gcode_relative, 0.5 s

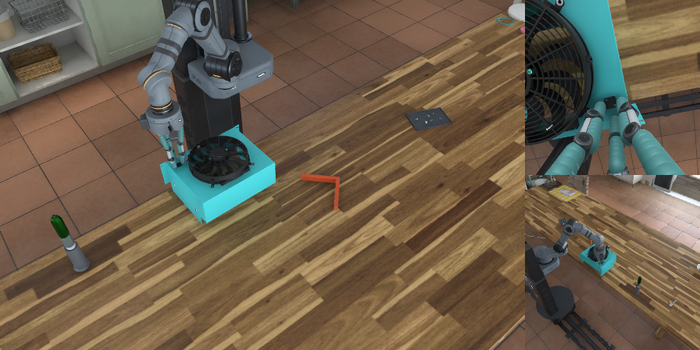R 383 -396 154, 7 0 -100, 50 -86 4, 19. Base. Camera 1433 -791 1205, -57 39 -72, 60 80 -4

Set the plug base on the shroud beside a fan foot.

G91 G1 X0.0 Y0.3 Z-2.3 A0.0 B0.0 C0.0 S0.3
